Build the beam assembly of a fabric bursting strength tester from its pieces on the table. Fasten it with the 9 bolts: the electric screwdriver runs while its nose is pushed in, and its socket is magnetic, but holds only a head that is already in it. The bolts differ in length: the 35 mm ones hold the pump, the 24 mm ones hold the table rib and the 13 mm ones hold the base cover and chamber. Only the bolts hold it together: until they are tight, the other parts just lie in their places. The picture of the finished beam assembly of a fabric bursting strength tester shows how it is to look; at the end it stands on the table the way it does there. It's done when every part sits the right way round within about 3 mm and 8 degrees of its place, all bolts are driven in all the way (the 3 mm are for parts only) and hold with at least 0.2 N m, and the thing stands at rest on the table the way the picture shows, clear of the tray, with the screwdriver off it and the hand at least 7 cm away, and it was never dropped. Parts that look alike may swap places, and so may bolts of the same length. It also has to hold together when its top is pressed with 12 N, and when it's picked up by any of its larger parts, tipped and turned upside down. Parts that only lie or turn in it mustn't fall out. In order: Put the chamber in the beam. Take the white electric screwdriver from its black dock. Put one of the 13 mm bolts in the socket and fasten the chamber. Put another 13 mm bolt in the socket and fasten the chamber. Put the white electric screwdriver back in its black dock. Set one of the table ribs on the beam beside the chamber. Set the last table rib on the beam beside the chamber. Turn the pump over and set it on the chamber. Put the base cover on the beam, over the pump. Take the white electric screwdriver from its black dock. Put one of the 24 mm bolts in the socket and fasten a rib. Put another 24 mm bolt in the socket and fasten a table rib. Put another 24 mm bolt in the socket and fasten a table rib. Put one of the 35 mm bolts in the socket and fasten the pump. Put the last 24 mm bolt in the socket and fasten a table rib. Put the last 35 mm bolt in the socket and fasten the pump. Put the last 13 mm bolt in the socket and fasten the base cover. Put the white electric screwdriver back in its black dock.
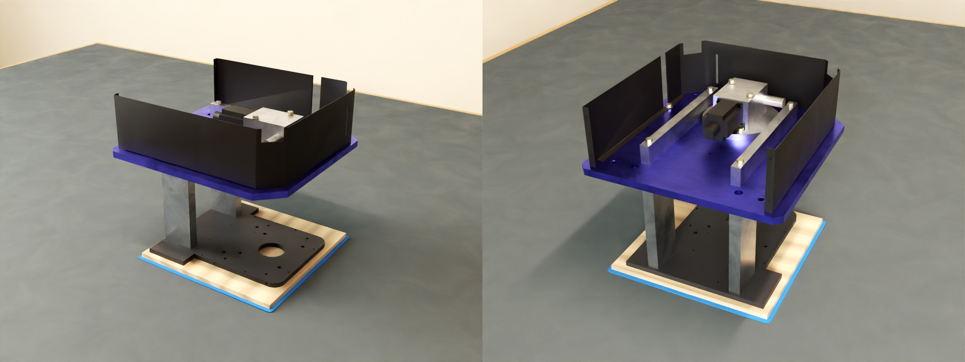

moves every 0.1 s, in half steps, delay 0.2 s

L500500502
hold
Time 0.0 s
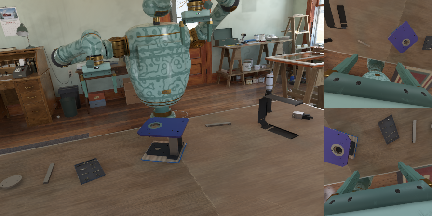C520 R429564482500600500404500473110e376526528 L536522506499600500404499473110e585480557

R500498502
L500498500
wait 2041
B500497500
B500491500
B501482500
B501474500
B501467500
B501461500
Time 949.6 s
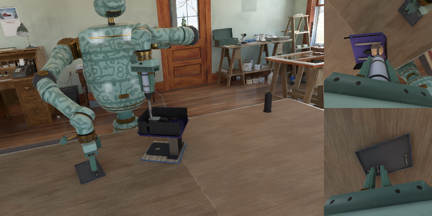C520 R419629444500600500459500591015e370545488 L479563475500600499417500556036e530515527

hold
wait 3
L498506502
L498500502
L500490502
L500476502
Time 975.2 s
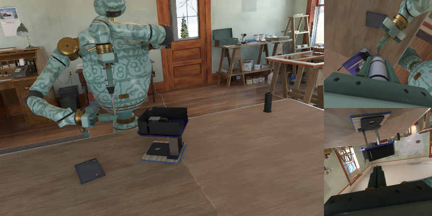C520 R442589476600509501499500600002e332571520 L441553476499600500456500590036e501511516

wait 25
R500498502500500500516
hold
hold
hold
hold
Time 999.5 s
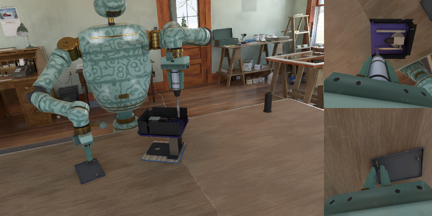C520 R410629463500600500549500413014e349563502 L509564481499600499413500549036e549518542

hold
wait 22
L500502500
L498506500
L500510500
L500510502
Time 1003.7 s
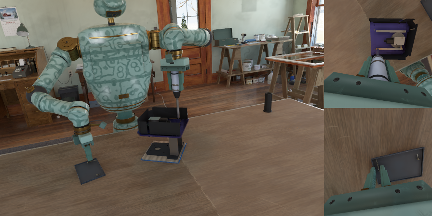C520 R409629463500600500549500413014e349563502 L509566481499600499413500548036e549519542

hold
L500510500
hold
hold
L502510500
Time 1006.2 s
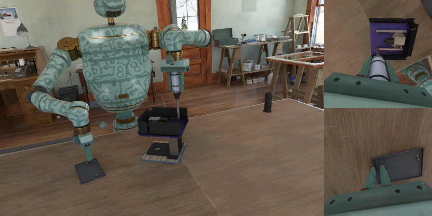C520 R409629463500600500549500413014e349563502 L509567481499600499413500548036e549520542

hold
hold
hold
hold
hold
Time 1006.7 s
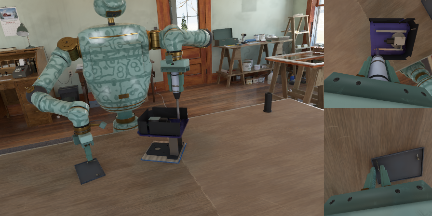C520 R409629463500600500549500413014e349563502 L509567481499600499413500548036e549520542

hold
hold
hold
hold
hold
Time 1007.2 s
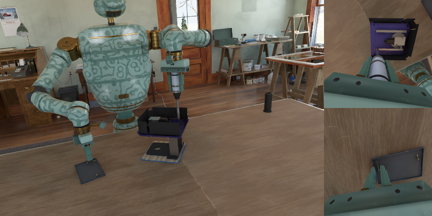C520 R409629463500600500549500413014e349563502 L509567481499600499412500548036e549520542

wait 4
L500504500
L500498500
L500490502
L502480502
L502464500
L500448500
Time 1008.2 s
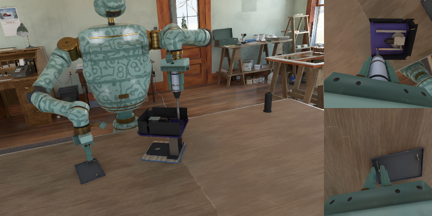C520 R410629463500600500549501413014e349563502 L509564481499600499413500549036e549519542

L498452502
L500462502
L500476502
hold
hold
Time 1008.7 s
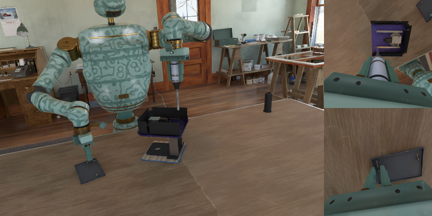C520 R410629463500600500549500413014e349563502 L509555481499600499413500549036e549512542

hold
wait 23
R498502500
R496504498
R494508498
R494510500
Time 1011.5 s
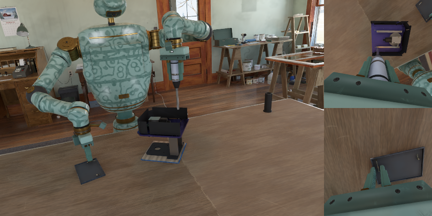C520 R409630462500600500549500413014e349563502 L509555481499600499413500549036e549512542

R496508500
R498506500
hold
hold
R500498500500500500494
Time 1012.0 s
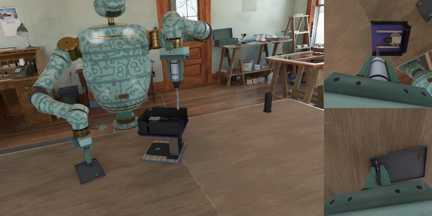C520 R408632462500600500549501413014e349564502 L509555481499600499413500549036e549512542

hold
hold
R500500502
hold
R500500500
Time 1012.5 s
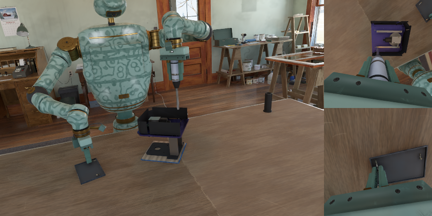C520 R408632462500600501549501413006e349564502 L509555481499600499413500549036e549512542

R502500498
R502500496
R502500496
R502498496
R504498498500500500503
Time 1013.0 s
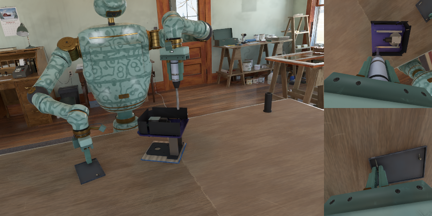C520 R409632461500600501549501413006e350564502 L509555481499600499413500549036e549512542

R502496498
R502494502500500500505
R506492506
R508492510
R506494508
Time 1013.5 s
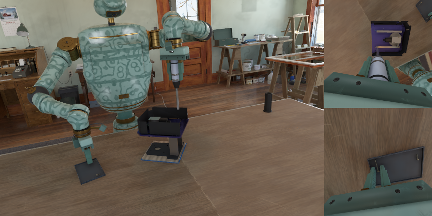C520 R410631461500600501549501413014e351564502 L509555481499600499413500549036e549512542

hold
hold
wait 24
R500500502498500500496
R500504502
R500506500500498500500
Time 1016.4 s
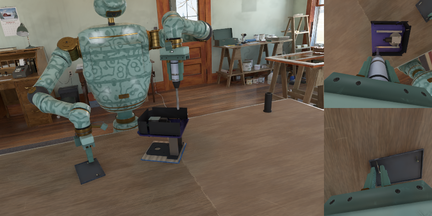C520 R411631462500600500549500413009e351564502 L509555481499600499413500549036e549512542

R500506500
R498506500
R498506502
R498506502
R500504500
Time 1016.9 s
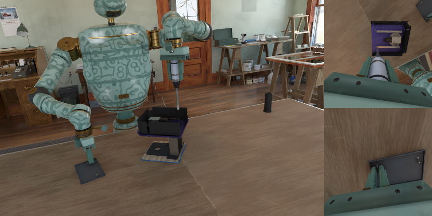C520 R411633462500600500550500413009e351564502 L509555481499600499413500549036e549512542

R500502500
hold
R498500502500500500503
R498500502500500500503
R498500502500500500494
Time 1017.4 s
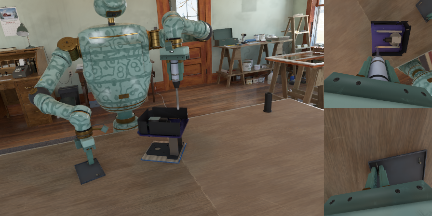C520 R411633462500600500550500413012e351565502 L509555481499600499413500549036e549512542

hold
R500500500
R498500498
R494500498
R494500498
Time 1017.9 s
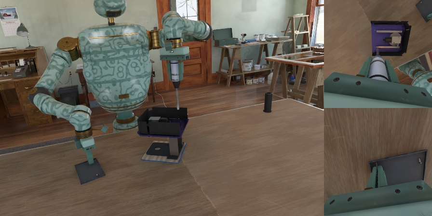C520 R411633462500600500550501413003e351565502 L509555481499600499413500549036e549512542

hold
R498500500500500500495
hold
hold
hold
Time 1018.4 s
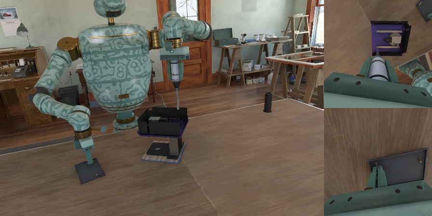C520 R410633462500600500550501413002e351565502 L509555481499600499413500549036e549512542

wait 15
R500498500 L500494500
R500494500 L498490500
R500486500500502500500 L496482502
R500476500500506498500 L490470506
R502468502500512494500 L482458508
R504462504502526490500 L470448512
R508460506504538486500 L458446516
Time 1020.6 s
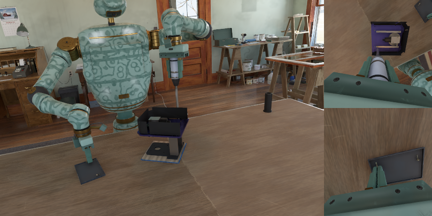C520 R410629462502600500545499411002e349563502 L507549481499600498413500549036e548508542

R512462508506548480500 L446450516
R516466510508554476500 L438456518
R518470514512558476500 L432462520
R522472518514558476500 L428468520
R524472518516556476500 L426474520
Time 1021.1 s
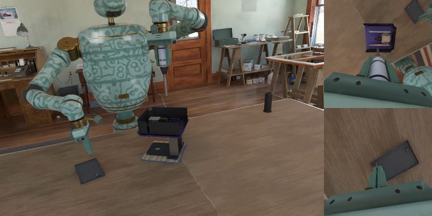C520 R413620463519598501506500400002e342561504 L494538485499600499413500549036e541497539

R526474520518556476500 L426478520
R528474518522556476500 L428486522
R530476520524554474500 L426492524e462488478
R528476522526554474500 L424500522
R526478524530552476500 L426510522502500502500
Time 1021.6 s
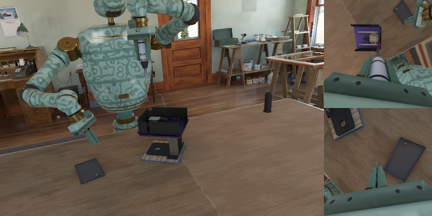C520 R420613468541591502455522413002e336562508 L474533491500600499413500549036e531490533

R528478524532550476500 L434520520
R528478522534548476500 L446528516
R528480524536546476500e490518524 L462532512
R528480526538546476500 L474532508
R528480524540544476500 L486522506
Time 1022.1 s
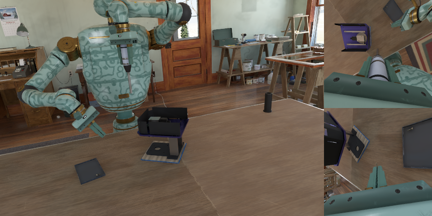C520 R428607474562579502430556455002e333564513 L456538496499600500413499549036e521491527

R528478524542542474500 L496512504
R528478524544540474500 L500506502
R528480524546536476500
R530480524548534476500
R528478526550534476500
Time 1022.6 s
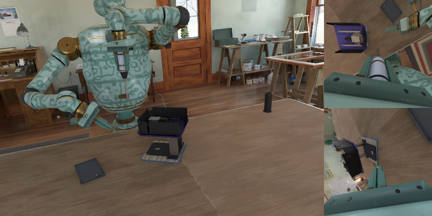C520 R436601481580559502441579517002e331568519 L453544497499600500413499549036e521494526

R526480526550530476500
R528480526552528476500
R530480526554526476500
R528480526556522476500
R528480524556520476500
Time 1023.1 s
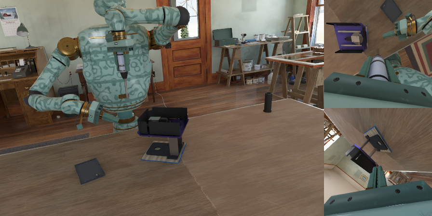C520 R444596488592539501471567568002e332573525 L453544497499600500413499549036e521494526

R528482524556518476500
R526482526556514476500
R526482524556512476500
R524484522552510480500
R520488518542506484500
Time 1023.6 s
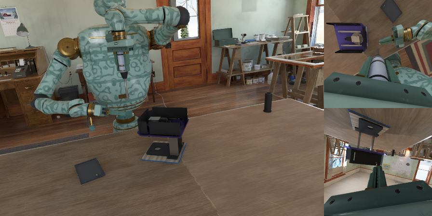C520 R452591495599516501495524597002e335579531 L453543497499600500413499549036e521494526

R512490512528504488500
R508492508516502492500
R504496504506500496500
R500498502
R500498502500500500500
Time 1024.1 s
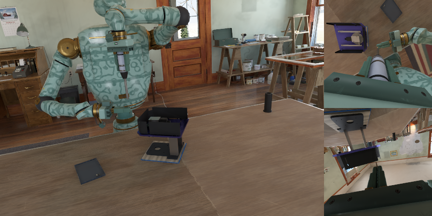C520 R455589497600506501499500600002e338582534 L453543497499600500413499549036e521494526

hold
hold
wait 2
R498500500
hold
hold
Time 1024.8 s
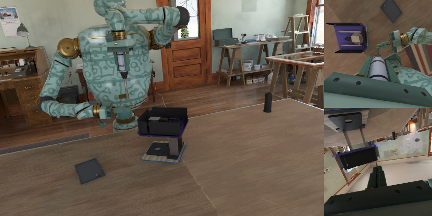C520 R455589497600506501499500600002e338582534 L453544497499600500413499549036e521494526

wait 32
L502502502
L502508502
L502516502
L502524502
L500524500
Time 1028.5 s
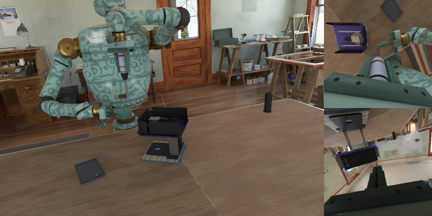C520 R455589497600506501499500600002e338582534 L454546497499600500413499548036e521495526

L500518500
L500512502
R500498502 L500508502
L500506502
L500506502
